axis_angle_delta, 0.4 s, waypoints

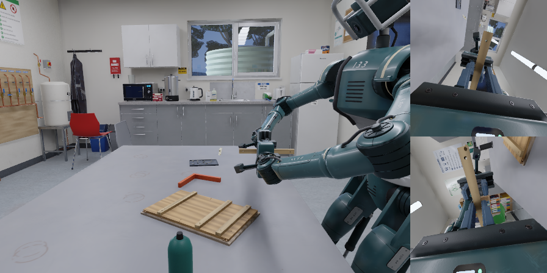R 375 -13 172, 0 100 0, 0 0 -100, 15. L 404 9 173, 0 -100 0, 0 0 100, 31. Base. Camera 538 922 404, 6 -98 -19, -100 -6 -1

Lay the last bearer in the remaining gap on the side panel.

right gripper: 0.0
left position: 0.0 0.0 0.0; rotation: 0.42 -0.08 0.90 0.1; gripper: 0.0
base: 0.0 0.0 0.0
